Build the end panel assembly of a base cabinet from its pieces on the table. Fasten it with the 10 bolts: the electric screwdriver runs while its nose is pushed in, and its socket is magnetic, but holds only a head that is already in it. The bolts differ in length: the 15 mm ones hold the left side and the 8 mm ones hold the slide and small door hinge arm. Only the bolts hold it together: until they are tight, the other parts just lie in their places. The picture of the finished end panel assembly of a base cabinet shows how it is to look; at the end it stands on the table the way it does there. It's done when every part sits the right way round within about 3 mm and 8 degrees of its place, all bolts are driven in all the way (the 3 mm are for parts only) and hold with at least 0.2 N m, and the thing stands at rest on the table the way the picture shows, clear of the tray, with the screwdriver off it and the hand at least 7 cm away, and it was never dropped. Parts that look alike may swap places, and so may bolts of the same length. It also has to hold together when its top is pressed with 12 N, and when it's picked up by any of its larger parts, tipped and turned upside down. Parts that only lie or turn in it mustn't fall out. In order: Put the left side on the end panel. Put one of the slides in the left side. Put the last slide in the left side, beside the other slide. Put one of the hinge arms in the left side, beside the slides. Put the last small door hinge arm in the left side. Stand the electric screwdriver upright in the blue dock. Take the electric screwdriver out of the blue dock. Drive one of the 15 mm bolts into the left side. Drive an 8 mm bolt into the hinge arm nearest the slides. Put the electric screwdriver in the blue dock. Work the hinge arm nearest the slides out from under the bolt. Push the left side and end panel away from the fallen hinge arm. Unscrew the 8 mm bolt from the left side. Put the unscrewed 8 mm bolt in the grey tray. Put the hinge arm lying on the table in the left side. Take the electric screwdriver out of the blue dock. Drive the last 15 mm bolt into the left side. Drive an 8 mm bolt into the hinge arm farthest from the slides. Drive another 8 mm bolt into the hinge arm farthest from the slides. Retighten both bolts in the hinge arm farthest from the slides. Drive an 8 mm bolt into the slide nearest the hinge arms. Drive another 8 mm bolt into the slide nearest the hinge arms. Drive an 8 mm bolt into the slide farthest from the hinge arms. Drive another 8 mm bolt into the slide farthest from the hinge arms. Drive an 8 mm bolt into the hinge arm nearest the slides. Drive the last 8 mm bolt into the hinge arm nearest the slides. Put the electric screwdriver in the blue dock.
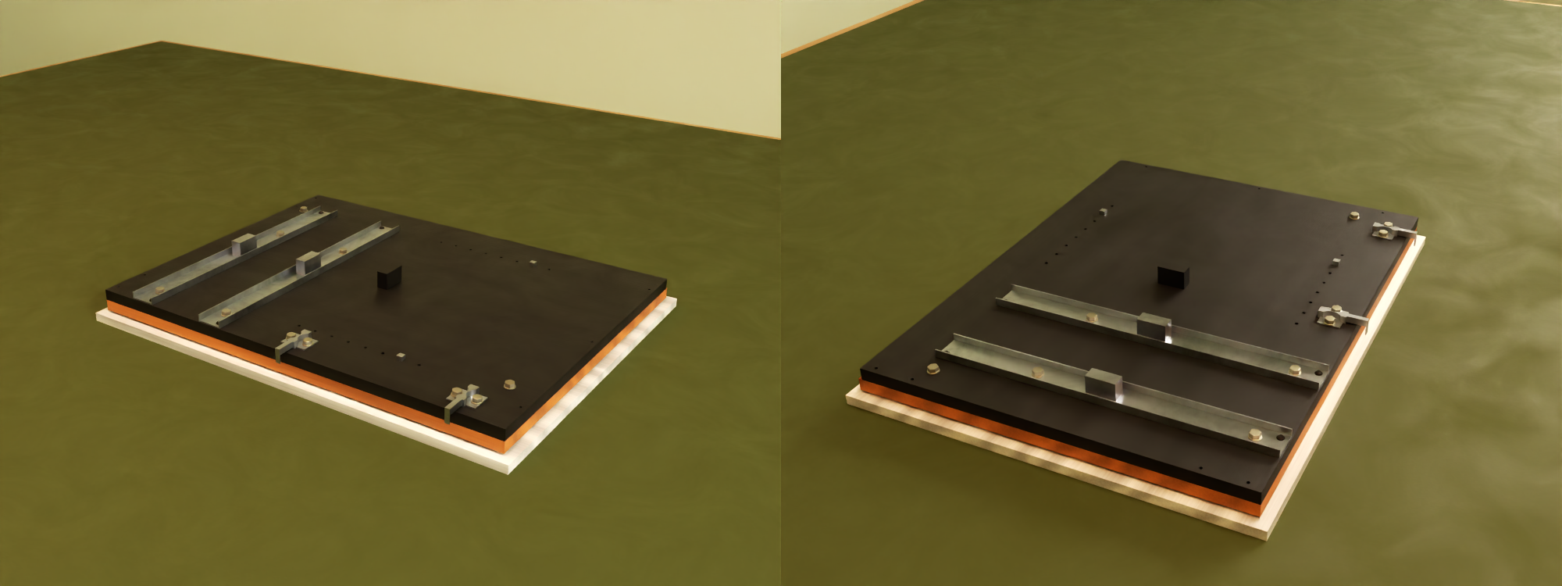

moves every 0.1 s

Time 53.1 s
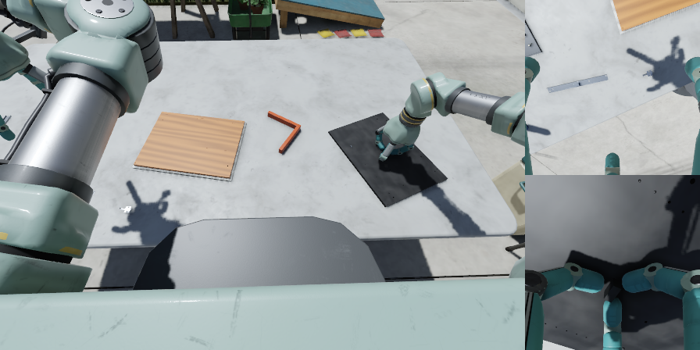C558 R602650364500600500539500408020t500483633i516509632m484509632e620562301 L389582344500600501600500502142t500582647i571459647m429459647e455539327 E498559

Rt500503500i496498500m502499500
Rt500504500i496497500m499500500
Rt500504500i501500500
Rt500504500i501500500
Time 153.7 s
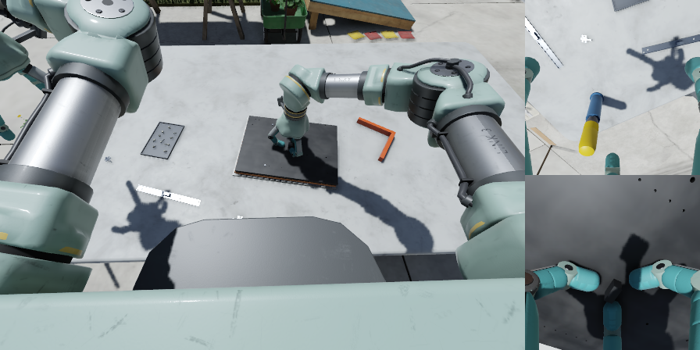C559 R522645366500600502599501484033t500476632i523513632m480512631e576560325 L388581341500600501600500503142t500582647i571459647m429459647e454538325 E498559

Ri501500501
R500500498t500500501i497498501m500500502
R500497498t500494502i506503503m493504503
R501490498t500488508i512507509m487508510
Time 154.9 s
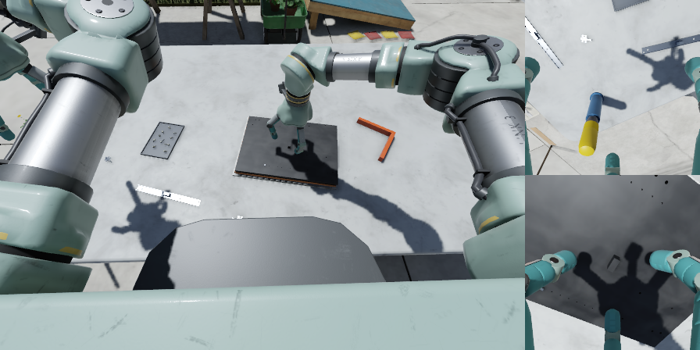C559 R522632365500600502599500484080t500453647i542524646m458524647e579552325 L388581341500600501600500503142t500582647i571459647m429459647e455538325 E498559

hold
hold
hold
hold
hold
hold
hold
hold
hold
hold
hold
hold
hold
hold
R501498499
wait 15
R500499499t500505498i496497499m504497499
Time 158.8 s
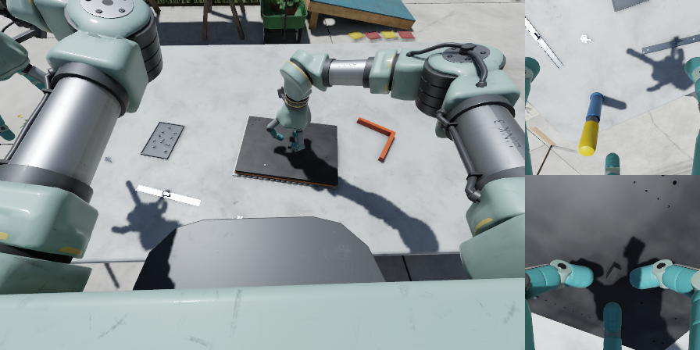C559 R522637365500600500599500484038t500472633i523513633m477513633e577555325 L388581341500600501600500503142t500582647i571459647m429459647e455538325 E498559

R500515500t500500501i498499499m502499499
R500514500t500503498i488493494m512493494
R500512499t500512492i481489487m519489487
R500508499t500513491i482489487m518489487
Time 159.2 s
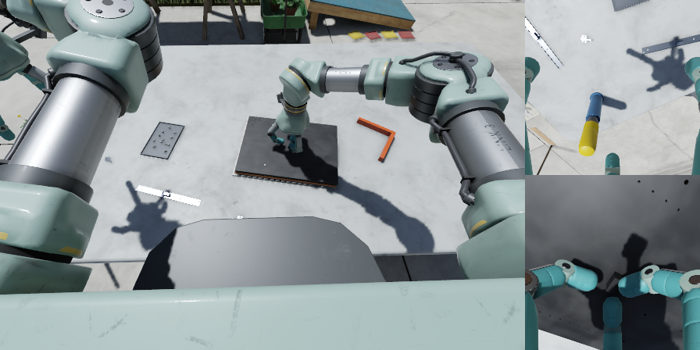C559 R522642366500600500599500485012t500480629i509505625m491505625e576558325 L388581341500600501600500503142t500582647i571459647m429459647e455538325 E498559

Rt500500501i508504504m492504504
Rt500494505
Rm487509509
Ri507505504m493505504
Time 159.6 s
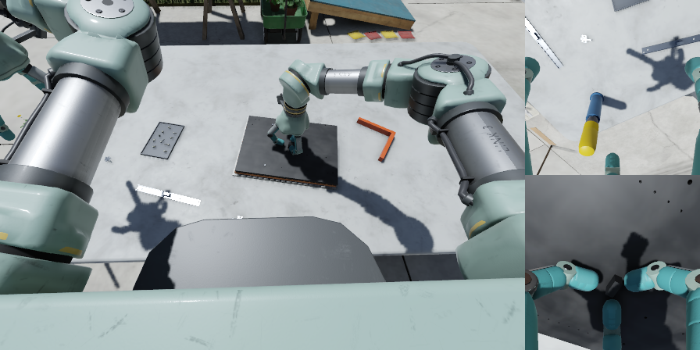C559 R522643366500600500599500484029t500477632i520511632m481511632e575559325 L388581341500600501600500503142t500582647i571459647m429459647e455538325 E498559

Rt500499501
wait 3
R500499499
R501501499
R501502499
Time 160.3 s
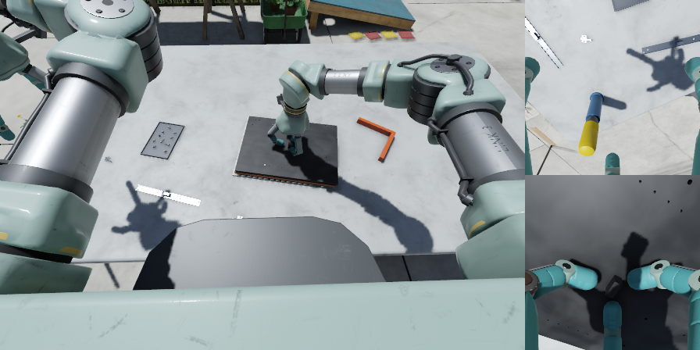C559 R522643366500600500599500484032t500476633i521512633m479512632e575559325 L388581341500600501600500503142t500582647i571459647m429459647e455538325 E498559

R501503499
R501503499
hold
hold
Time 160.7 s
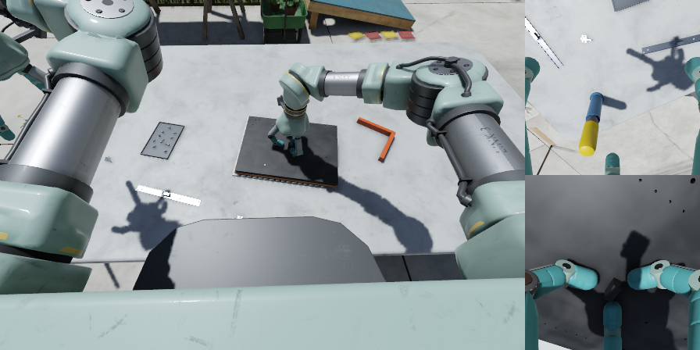C559 R522645366500600500599500484032t500476633i521512633m479512632e575560325 L388581341500600501600500503142t500582647i571459647m429459647e455538325 E498559

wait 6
Rt500506500i496498500m504498500
hold
Rt500506500i496497500m504498500
Rt500504500i496497500m504497500
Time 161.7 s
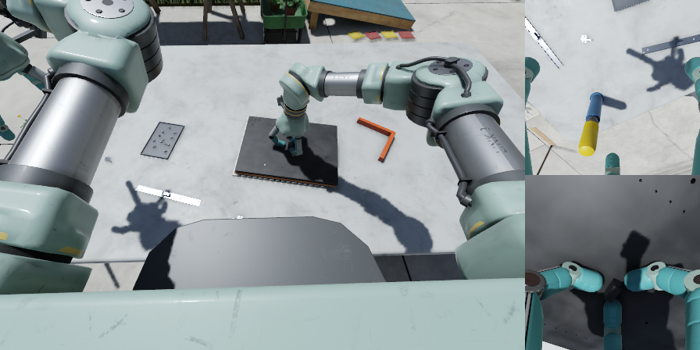C559 R522645366500600500599500484025t500481633i518511633m482511633e575560325 L388581341500600501600500503142t500582647i571459647m429459647e455538325 E498559

Rt500503500i496497500m504497500
Rt500503500i495498500m504497500
Rt500504500i495498500m504498500
Rt500504500i499500500m500501500
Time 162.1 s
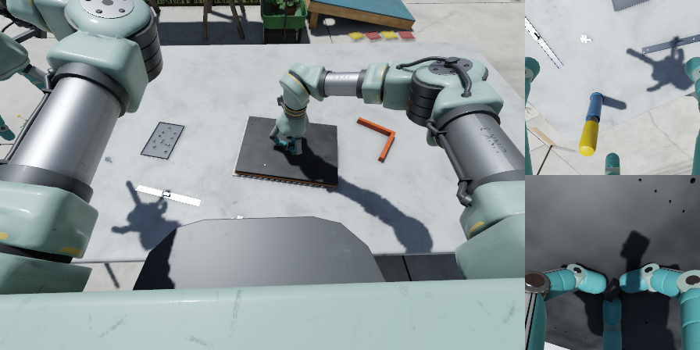C559 R522645366500600500599500484016t500485633i514508633m485508633e575560325 L388581341500600501600500503142t500582647i571459647m429459647e455538325 E498559

Rt500504500
Rt500505500m500501499
Rt500505499i500500499
Rt500500499i499499499m501499499
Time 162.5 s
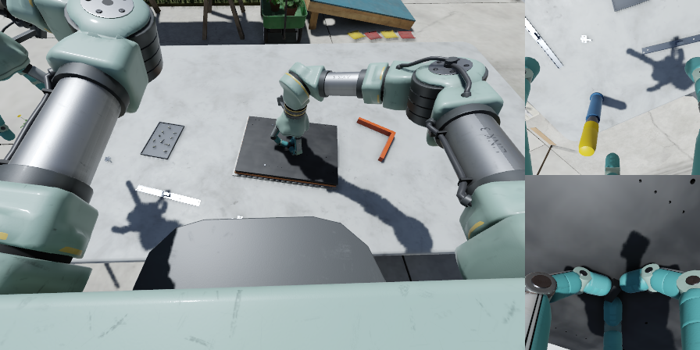C559 R522645366500600500599500484014t500490633i514508633m485509633e575560325 L388581341500600501600500503142t500582647i571459647m429459647e455538325 E498559

Rt500501498i496497497m504497498
Rt500503497i493496496m506496496
Ri492496495m507496496
Ri493497496
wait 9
Rt500505496i492495495m507495495
Rt500510492i486491489m514491489
Rt500515488i480488482m520488483
R501497499i480488482m520488482
R501496499t500515488
R500494499
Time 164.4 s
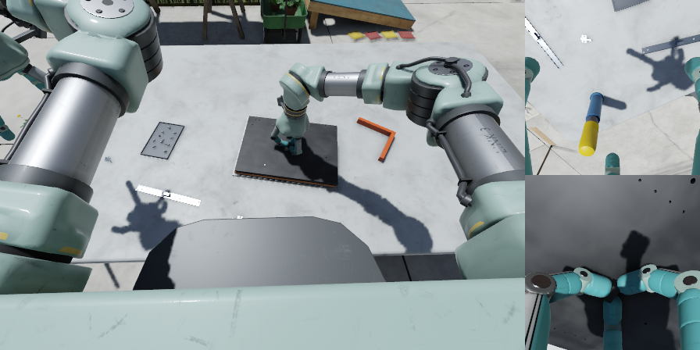C559 R522645366500600500599500484010t500491632i512507632m487508632e575560325 L388581341500600501600500503142t500582647i571459647m429459647e455538325 E498559

R500492498
R500490498
R500489498
R500490499
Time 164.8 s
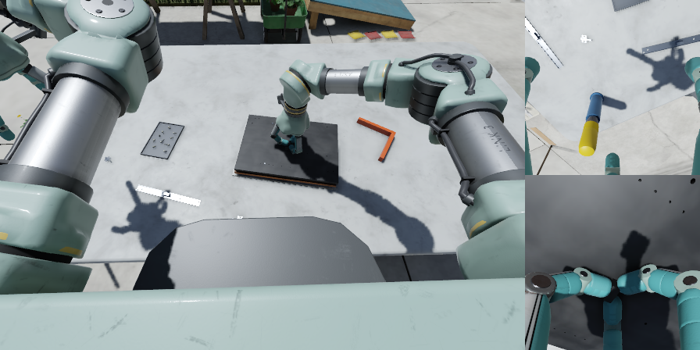C559 R522643365500600500599500485010t500491632i512507632m487508632e576559325 L388581341500600501600500503142t500582647i571459647m429459647e455538325 E498559

R500491499
hold
hold
hold
hold
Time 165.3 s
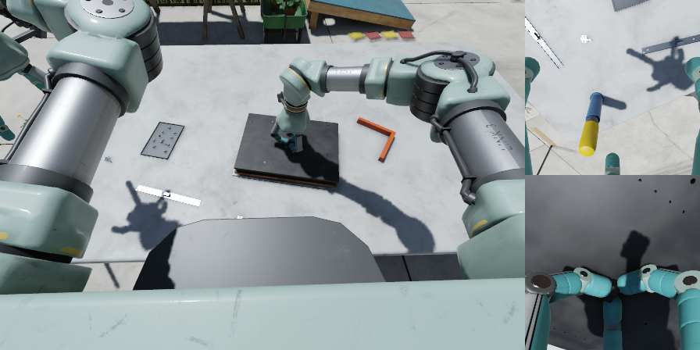C559 R522641365500600500599500484010t500491632i512507632m487508632e576558325 L388581341500600501600500503142t500582647i571459647m429459647e455538325 E498559

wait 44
Ri480488483
hold
hold
hold
hold
hold
hold
hold
Ri480488482
hold
hold
hold
hold
hold
hold
hold
hold
hold
hold
hold
hold
hold
hold
hold
hold
R501499499
R501500501
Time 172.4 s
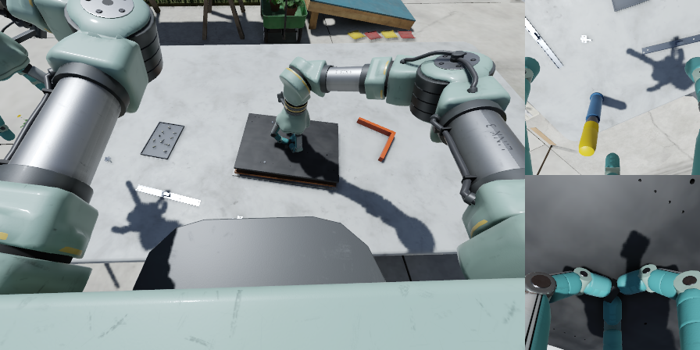C559 R522641366500600500599500484010t500491632i512507632m487508632e576558325 L388581341500600501600500503142t500582647i571459647m429459647e455538325 E498559

R501502502
R500503503501500500500
R500504503
R500504504
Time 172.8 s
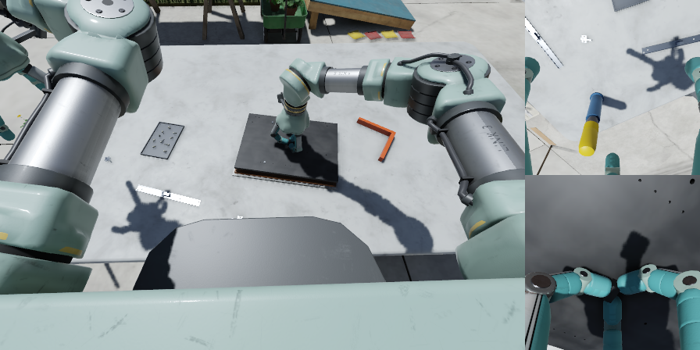C559 R522643367500600500599500484010t500491632i512507632m487508632e575559325 L388581341500600501600500503142t500582647i571459647m429459647e454538325 E498559

R501504504501499500500
R500504502
R500503500
R500502499
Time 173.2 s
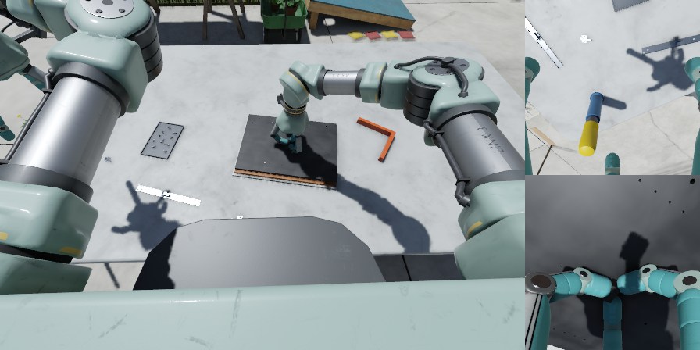C559 R522645368500600501599500485010t500491632i512507632m487508632e574560325 L388581341500600501600500503142t500582647i571459647m429459647e455538325 E498559

R500500499
hold
hold
hold
hold
R500498499
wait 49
R500498499
hold
R500498500
Ri481487482
